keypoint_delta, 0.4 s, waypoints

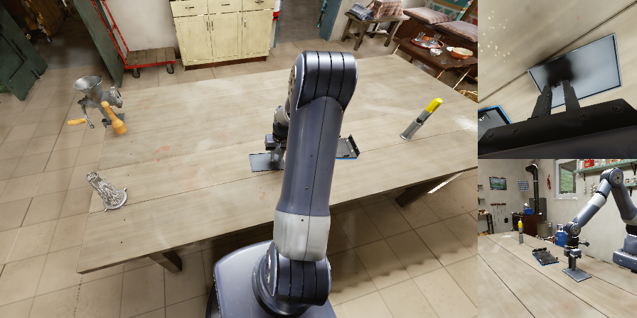R 159 667 537, 0 100 0, -100 0 -1, 23. Base. Camera 689, 0 78 62, 100 0 0

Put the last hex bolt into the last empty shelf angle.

R503473503497501494497500497 B500500500
